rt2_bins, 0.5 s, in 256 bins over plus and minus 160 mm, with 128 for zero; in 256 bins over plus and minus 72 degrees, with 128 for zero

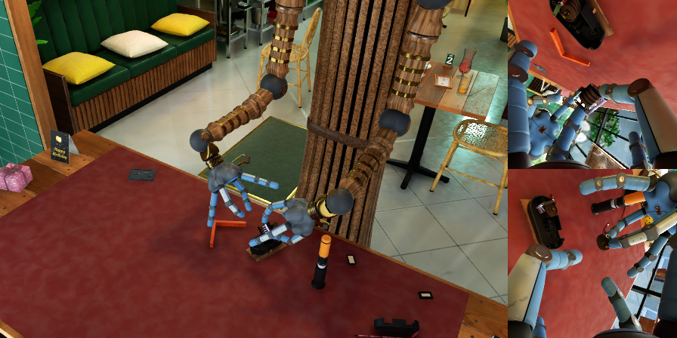R 588 -113 219, 13 73 -67, 92 16 36, 52, tips 0 -36 179, 146 0 157, 0 36 178, -146 0 157. L 594 -3 195, 12 -74 -66, 15 67 -72, 37, tips 0 28 179, 116 0 177, 0 -29 179, -115 0 177. Base. Camera 1633 504 1267, -71 -40 -58, -51 86 4

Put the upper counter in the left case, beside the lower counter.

0 133 159 109 130 122 133 187 128 128 128 128 128 128 128 128 128 128 128 128 133 118 114 127 124 125 225 128 128 128 128 128 128 128 128 128 128 128 128 128 128 128
